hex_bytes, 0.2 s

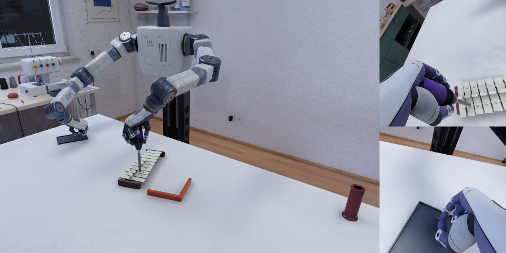R -578 599 1328, -15 95 28, 88 0 48, 0, tips 17 39 106, 19 51 108, 7 45 63, -10 43 57, -22 41 52. L -192 437 922, 1 100 -1, 100 -1 7, 27, tips 15 -23 124, 24 -65 125, 6 -65 125, -10 -44 56, -22 -42 51. Base. Camera 617, 0 38 93, 100 -1 0

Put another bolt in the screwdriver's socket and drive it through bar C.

7FA82176877A7FF99BFFF8008008008008008008008007F18008008007FC8107F287F7D67818008047E4E0A800800800800800800800800800800800800800800800800800800
